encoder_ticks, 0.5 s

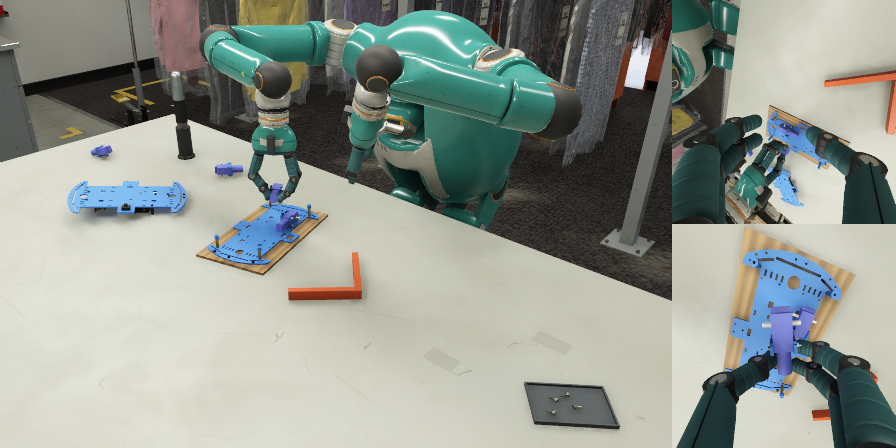R joints 117 48 -77 100 90 -84 -50, 515 -30 92, 10 5 -99, -62 78 -2, 11, tips 0 -13 145, 12 18 146, -12 13 146. L joints 106 72 -55 92 -55 97 80, 484 172 208, -28 -41 -86, 81 37 -45, 48, tips 0 33 146, 12 -32 147, -12 -32 147. Torso joints 361. Base. Camera 1277 856 651, -64 -60 -48, -68 73 0
3384,2595,1170,3189,3076,1097,1476,11,0,-13,145,12,18,146,-12,13,146,3249,2871,1426,3098,1421,3153,2957,48,0,33,146,12,-32,147,-12,-32,147,361,0,0,2048

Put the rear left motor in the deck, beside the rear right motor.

3372,2578,1138,3038,3173,1034,1583,0,0,10,133,12,-6,135,-12,-9,136,3253,2872,1428,3098,1423,3156,2959,48,0,33,146,12,-32,147,-12,-32,147,358,0,0,2048
